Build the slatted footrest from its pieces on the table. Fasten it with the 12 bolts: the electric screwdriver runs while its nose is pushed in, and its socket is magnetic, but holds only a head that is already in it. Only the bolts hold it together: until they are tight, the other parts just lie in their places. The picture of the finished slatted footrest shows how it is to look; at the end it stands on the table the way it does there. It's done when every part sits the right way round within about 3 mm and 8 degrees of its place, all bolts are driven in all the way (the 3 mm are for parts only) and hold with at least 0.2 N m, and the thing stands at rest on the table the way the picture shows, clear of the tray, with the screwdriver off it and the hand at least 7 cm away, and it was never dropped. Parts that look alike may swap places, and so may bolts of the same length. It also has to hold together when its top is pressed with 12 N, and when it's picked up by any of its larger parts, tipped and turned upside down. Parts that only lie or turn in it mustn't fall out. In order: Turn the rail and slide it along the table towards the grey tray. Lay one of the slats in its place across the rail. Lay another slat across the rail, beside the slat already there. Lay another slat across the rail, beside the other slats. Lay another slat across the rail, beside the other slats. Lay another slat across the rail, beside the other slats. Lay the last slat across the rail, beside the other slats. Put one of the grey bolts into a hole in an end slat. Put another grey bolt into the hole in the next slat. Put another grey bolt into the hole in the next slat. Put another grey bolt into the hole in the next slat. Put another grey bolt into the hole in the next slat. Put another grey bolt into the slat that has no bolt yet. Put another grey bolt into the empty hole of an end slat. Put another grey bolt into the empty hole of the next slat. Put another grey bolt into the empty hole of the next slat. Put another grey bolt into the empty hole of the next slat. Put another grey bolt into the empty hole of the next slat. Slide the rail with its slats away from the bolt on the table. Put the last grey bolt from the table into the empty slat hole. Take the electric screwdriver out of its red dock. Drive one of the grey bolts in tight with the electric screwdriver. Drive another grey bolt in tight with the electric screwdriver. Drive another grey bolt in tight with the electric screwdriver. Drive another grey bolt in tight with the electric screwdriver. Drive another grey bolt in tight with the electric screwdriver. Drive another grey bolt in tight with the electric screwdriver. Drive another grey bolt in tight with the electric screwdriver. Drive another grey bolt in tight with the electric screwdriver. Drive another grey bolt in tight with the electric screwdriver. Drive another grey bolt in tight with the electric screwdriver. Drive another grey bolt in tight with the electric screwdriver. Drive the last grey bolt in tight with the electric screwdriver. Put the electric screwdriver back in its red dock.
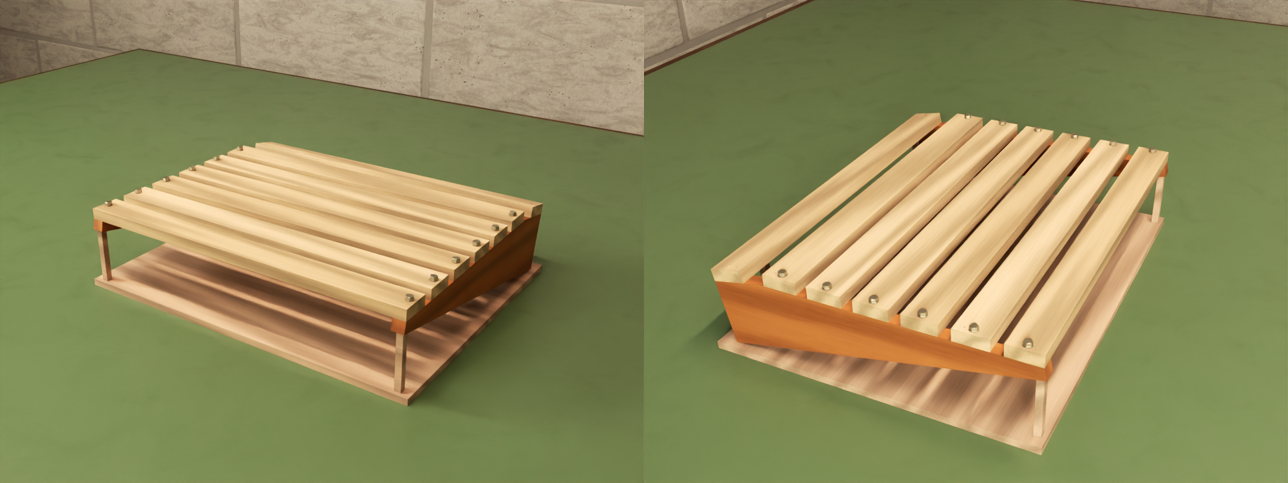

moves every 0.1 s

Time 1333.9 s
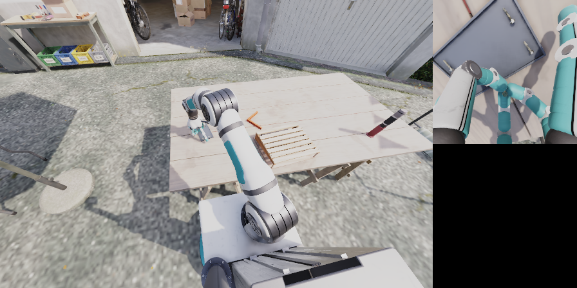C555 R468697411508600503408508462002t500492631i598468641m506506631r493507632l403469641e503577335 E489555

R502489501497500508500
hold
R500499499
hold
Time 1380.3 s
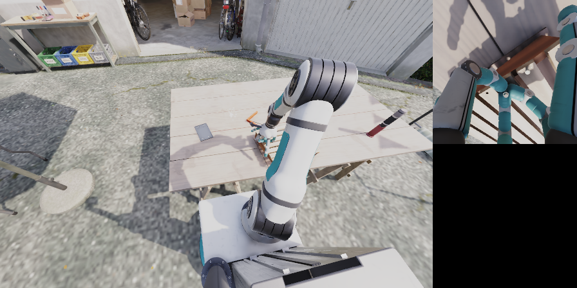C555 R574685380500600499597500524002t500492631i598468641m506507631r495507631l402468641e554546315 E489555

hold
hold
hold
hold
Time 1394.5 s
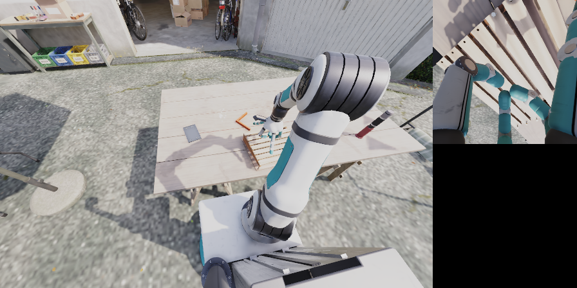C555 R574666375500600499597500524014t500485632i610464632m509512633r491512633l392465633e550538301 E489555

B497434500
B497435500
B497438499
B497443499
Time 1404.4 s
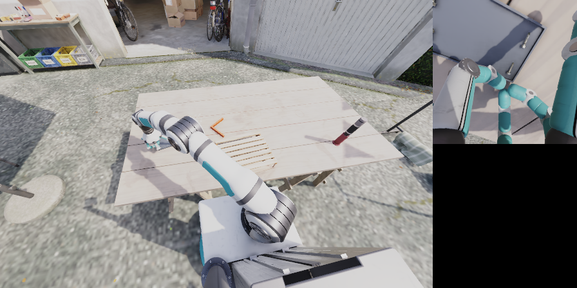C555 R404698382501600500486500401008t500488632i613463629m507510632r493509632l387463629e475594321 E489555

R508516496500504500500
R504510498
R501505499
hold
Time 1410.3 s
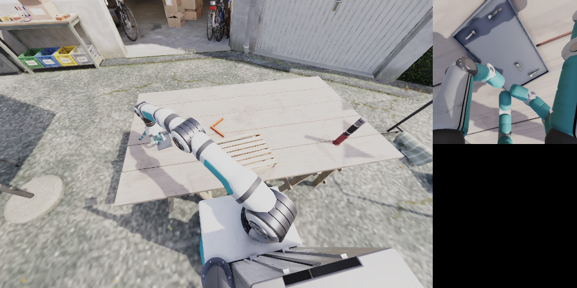C555 R406692392501600500538500407014t500485632i613463629m509512633r491513632l387463629e477600325 E489555

R508509500500503500500
R513515501500506500500
R516519500500507500500
R513518500500505501500
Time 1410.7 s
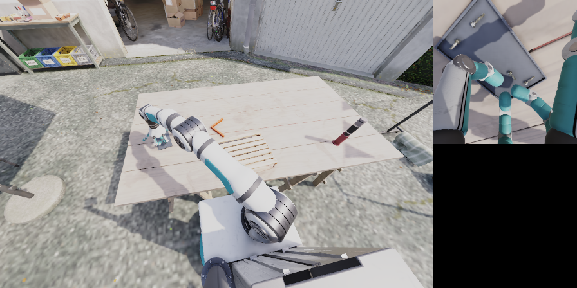C555 R410698393501600500531499405019t500482632i613463629m510514633r490514632l387463629e478599326 E489555

R507512500
R503506499501501500500
R501502499
hold
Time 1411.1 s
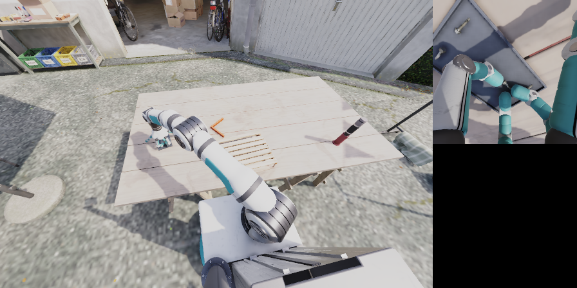C555 R411702393500600500529500404019t500482632i613463629m510514633r490514632l387463629e478599326 E489555

hold
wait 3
R502501499
R503503499
R502504499
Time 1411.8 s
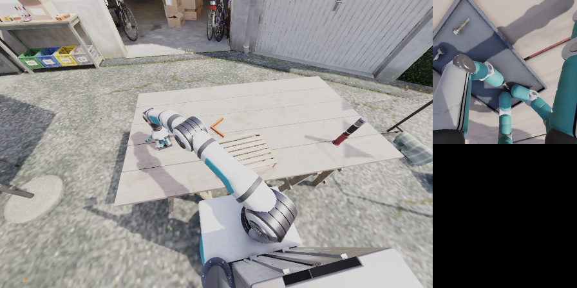C555 R412703393501600500529500404019t500482632i613463629m510514633r490514632l387463629e478599326 E489555

R501503499
hold
R501501499t500501501m499499501r500499501
Rt500504501m497497501r502496501
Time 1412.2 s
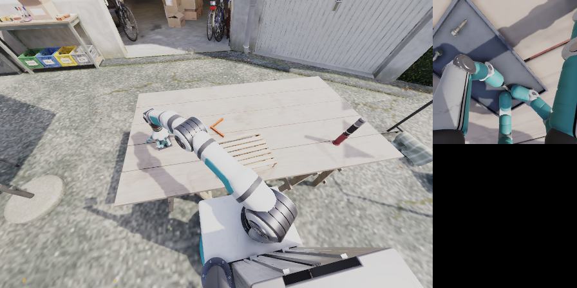C555 R411704393500600500529500404018t500483632i613463629m510513632r490514632l387463629e478600326 E489555

hold
R502502499t500501500m500499500r500499500
Rt500503498i499501501m499498498r501498498l501500501
Rt500504497i496502504m498496497r502497497l504501504
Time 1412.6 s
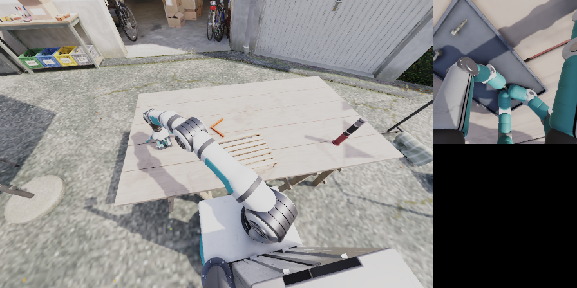C555 R412704393500600500529500404009t500487631i612464630m507510631r492511631l388463630e478600327 E489555

R501502499t500505497i493502506m497496498r503496498l507502506
Rt500502499m498498499r502498499l507502506
Rt500500501i494502505m499501501r501500501l505502504
Ri495502504l505502504
Ri496501503l504501503
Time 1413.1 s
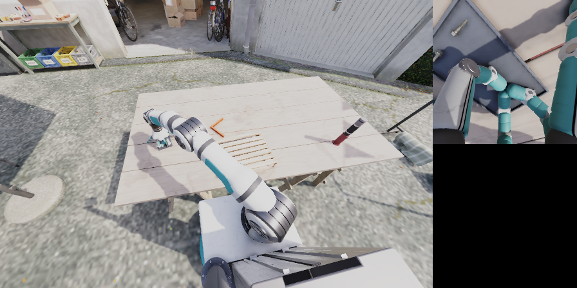C555 R411704393500600501529500404006t500489631i606466635m507508631r493509631l393465635e478600327 E489555

R501498499i497501502m498501500l504501503
R501494499r501500500
R501489499t500501499i497501502m498499499r501499499
R502486499i497501502l503501502
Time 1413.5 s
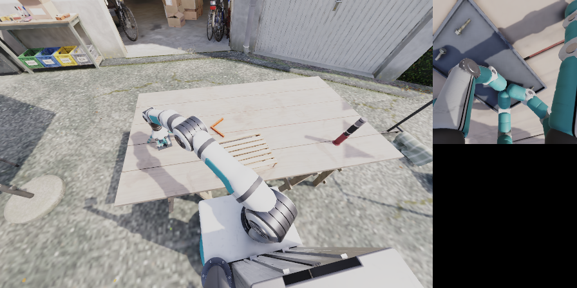C555 R411701393500600500529500404006t500490631i603467637m507508631r492509631l397466637e478599326 E489555

R502486499i497501502
R502487499i497501502l502501501
R501487499l502501501
R501488499499503500500l502501501
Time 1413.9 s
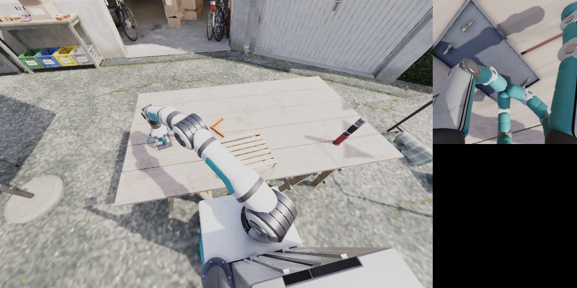C555 R412697393500600500528500404005t500490630i600468639m507508631r492509631l400467639e479595326 E489555

R501488500499511501500
R502488500499520501500
R502491500498532502500
R502496501498541503500
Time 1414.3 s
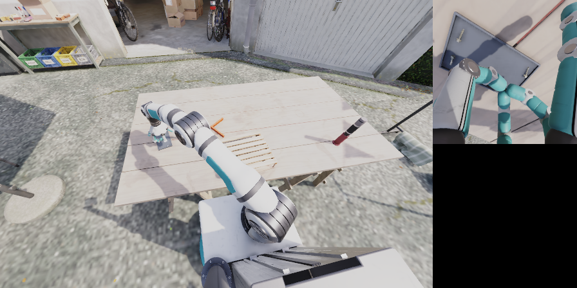C555 R412693393498600498492498400005t500490630i600468639m507508631r492509631l400468639e480593326 E489555

R503499502497546503500
R502498501496547502500
R502498501495547502500
R502499501495547502500
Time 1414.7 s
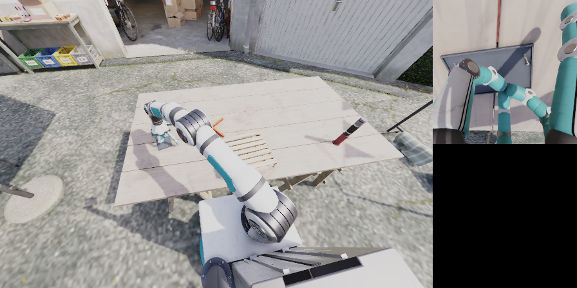C555 R412693394493600496431492428005t500490630i600468639m507508631r492509631l400468639e481592327 E489555

R503499502494548502500
R502499502494547502500
R502499501493547501500
R502499500492547501500
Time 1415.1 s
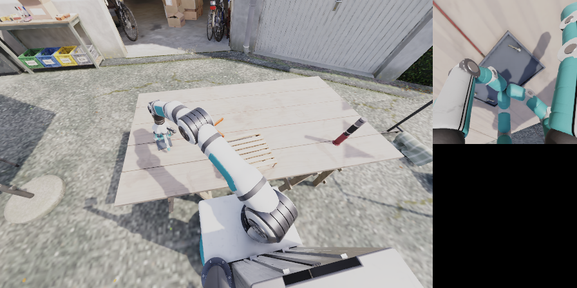C555 R412693395487599494401487491005t500490630i600468639m507508631r492509631l400468639e483591328 E489555

R502499501492547500500
R502499502491547500500
R502500502490547500500
R503499501490546500500
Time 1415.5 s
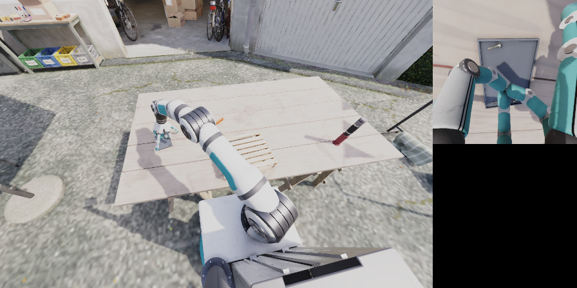C555 R413693396482598491419490558005t500490630i600468639m507508631r492509631l400468639e485591329 E489555

R502499501490546500500
R502498502489546500500
R502499501488546499500
R503499501487546499500
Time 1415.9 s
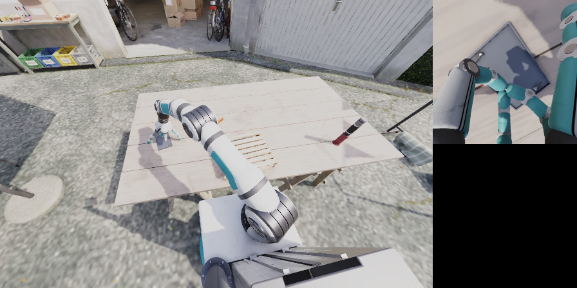C555 R413693396477597489474504596005t500490630i600468639m507508631r492509631l400468639e486590330 E489555

R502499501486546499500
R502499502486546498500
R502499502486545498500
R503499502485545498500
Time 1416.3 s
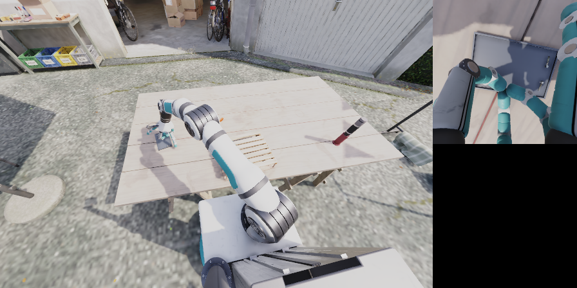C555 R413694397471595487539524589005t500490630i600468639m507508631r492509631l400468639e488591332 E489555

R503499502484545498500
R503500501484543497500
R502502501487536498500
R502504501490527498500
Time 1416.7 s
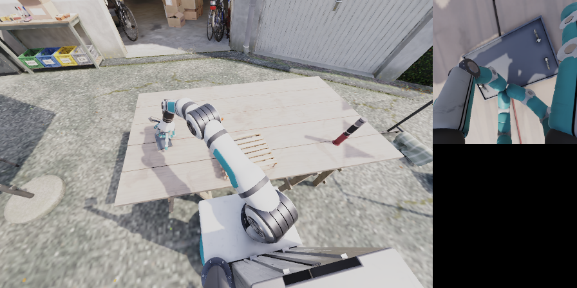C555 R413694398466593485581536546005t500490630i600468639m507508631r492509631l400468639e489591333 E489555

R501507500494516499500
R501510499497507500500r502499499
R501511499
R502511500500501500500
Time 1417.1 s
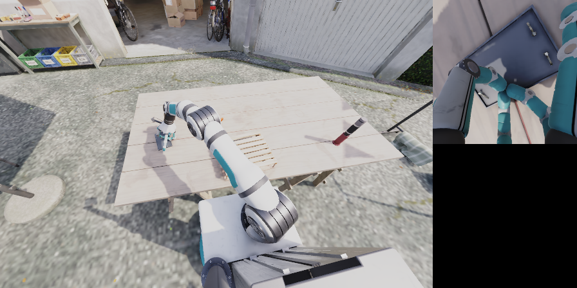C555 R413699398466593485585538536005t500490630i600468639m507508631r492508631l400468639e489594334 E489555

R502509500
R502505499
hold
R501499499
hold
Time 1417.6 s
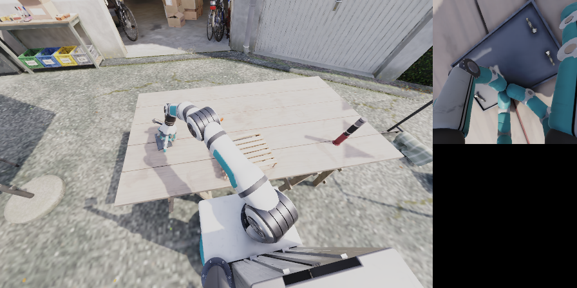C555 R414701398466593485586537535005t500490630i600468639m507508631r492508631l400468639e489595334 E489555

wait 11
Ri499500501l501500501
Ri498501501l502500501
Ri497501502l503501502
Rm498500500l504501502
Rt500500501i497501502r502500500l503501502
hold
Ri499500500
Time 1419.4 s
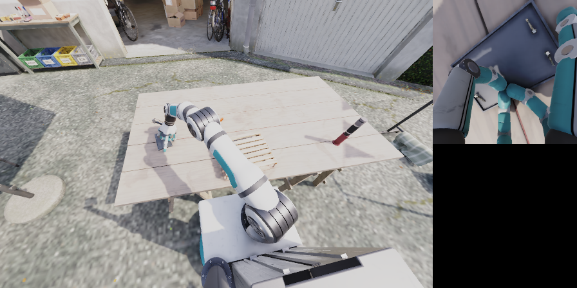C555 R414701398466593485586537535005t500490631i596469642m507508631r492509632l405469642e489595334 E489555

Rt500501499r502499499
Rl499500499
hold
Rt500501500i501500500
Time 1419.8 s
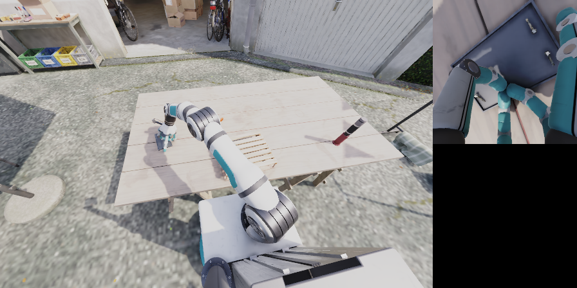C555 R414701398466593485586537535005t500490630i596469642m507508631r493509632l405469642e489595334 E489555

hold
R502500500i501500500l499499500
R502502501
R502503501
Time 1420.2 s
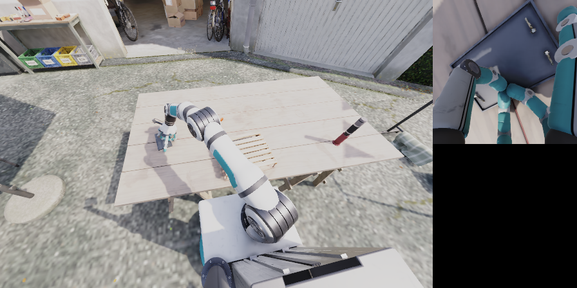C555 R414702399466593485586537535004t500490631i597469641m506508631r492508631l403468641e489596335 E489555

R502504500i500500499
R502504500m499500500r502501500
R504504501m499501501
R505502501499500501500
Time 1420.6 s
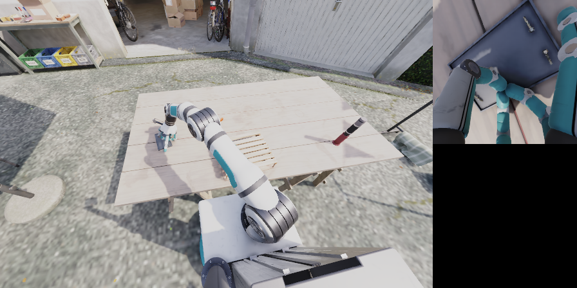C555 R414702399466593485586537535003t500490631i597469641m506506630r492506630l403468641e489597335 E489555

R505499501499500503500r503503501
R505497500498500505500t500501499
R506496500498500505500
R506496501498500504500m498501500r503501500l499500499
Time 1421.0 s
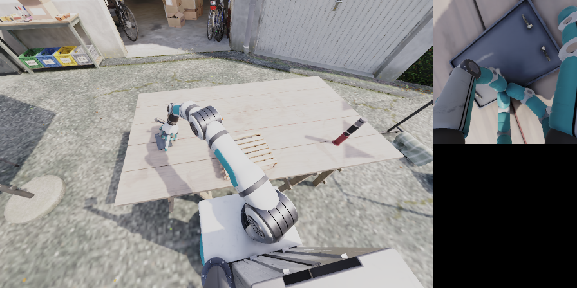C555 R416701399461591483584542535004t500491630i597469640m507507632r492508632l403468641e491595336 E489555

R506497501499500503500r503500499
R505500501500500500500
R503501500502500497500t500500501
R502502500503500492500m496500498r504499497
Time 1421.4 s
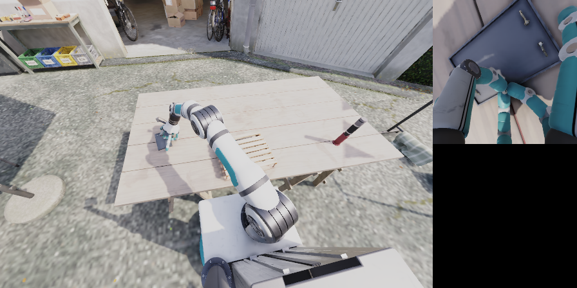C555 R417702400461590483584543534005t500491630i597469640m507506632r492509633l402468640e492595336 E489555

R502502499505500488500m496501499r504499498
R502502499506500486500t500501500m499499499r501498499
R502501499506500486500
R502501500505500488500
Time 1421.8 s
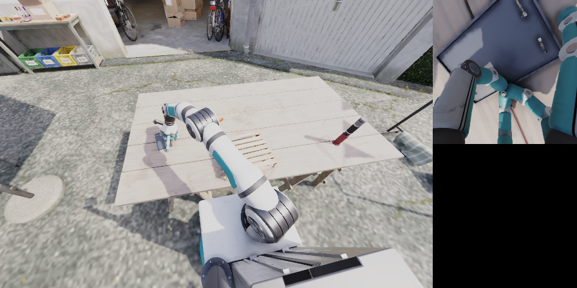C555 R418703400476597489589526537002t500491631i597469640m505506631r494508631l402468640e487596334 E489555

R501501499504500491500m499500500r501499500
R501499499503500495500
R500496499r501500500
R500491499t500501499
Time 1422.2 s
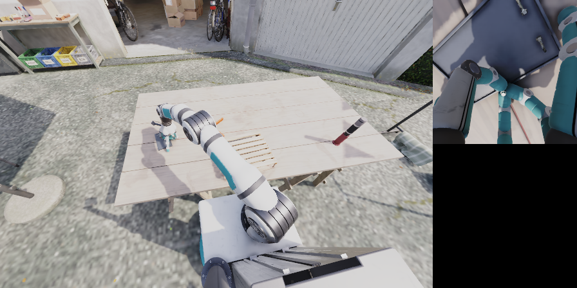C555 R418703401487599494592514538001t500491631i597469640m505506631r495507631l402468640e485597332 E489555

R500486499
R500483498502500495500
R500482498505500488500
R500485499505500488500t500501500
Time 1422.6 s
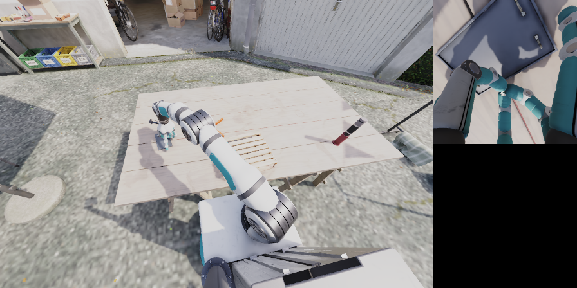C555 R418698400492600496592509538001t500491631i597469640m505506631r494507631l402468640e483596330 E489555

R500492499
hold
hold
hold
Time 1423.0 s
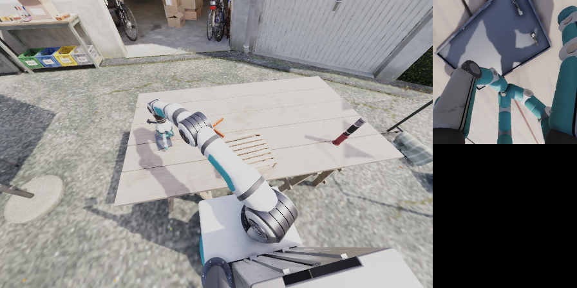C555 R418695401500600499593500538001t500492631i597469640m505506631r494507632l402468640e482597329 E489555

hold
Rr502499499
hold
hold
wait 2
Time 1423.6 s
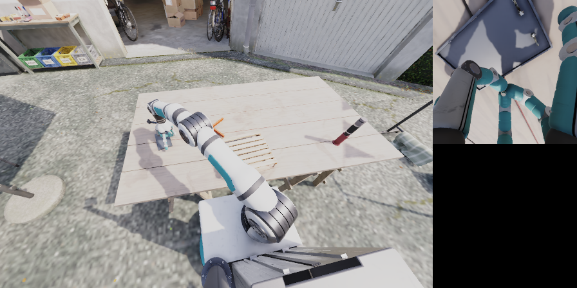C555 R418695401500600499593500538001t500492631i597469640m505506631r495508632l402468640e482597329 E489555

hold
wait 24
R503496498
R507492496m499499500
R513486493
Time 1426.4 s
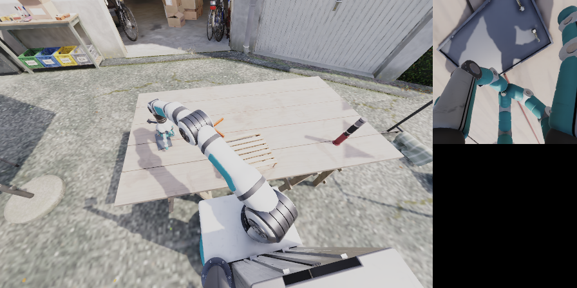C555 R420693400500600499593500538001t500492631i597469640m505506631r495508632l402468640e483594329 E489555

R519478489501501500500
R525470486t500501499r501499499
R531464484500502500500
R535464482
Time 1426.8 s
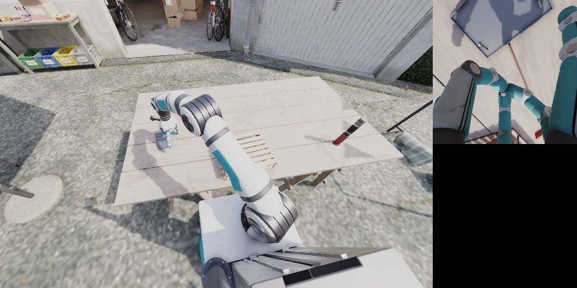C555 R431681394500600500593500536001t500492631i597469640m504506631r495507632l402468640e489575324 E489555

R537468479499502500500
R540474477
R544481477500502499500
R547488476500502499500
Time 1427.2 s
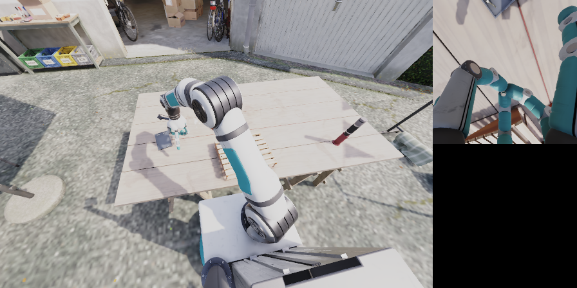C555 R445672386500600500594500534001t500492631i597469640m504506631r495507632l402468640e500557316 E489555

R549495475499502500500
R549498474499502500500
R548498473499502499500
R548497472500502499500
